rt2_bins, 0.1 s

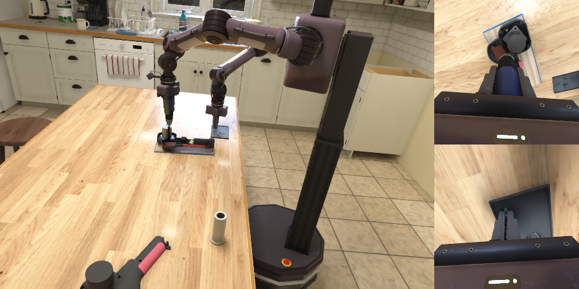R 467 -89 15, 0 0 -100, -99 -14 0, 2. L 585 216 191, -7 1 -100, -8 -100 0, 32. Base. Camera -20 1324 725, 27 -83 -48, -93 -36 9

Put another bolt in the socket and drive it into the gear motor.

0 128 128 128 128 128 128 255 128 128 128 128 128 128 255 128 128 128
